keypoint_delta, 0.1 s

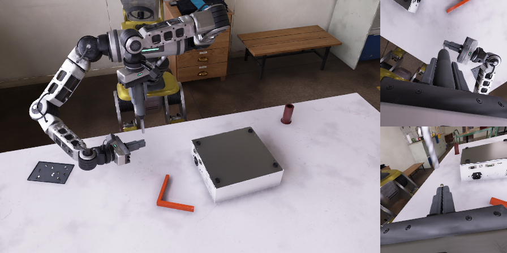R -183 845 889, 81 17 56, 56 1 -83, 2. L -172 640 896, 0 100 0, -77 0 -64, 30. Base. Camera 1710, 0 65 76, 100 0 0

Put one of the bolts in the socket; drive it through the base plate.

R501482501503500496497500504 L500499500523500520477500481
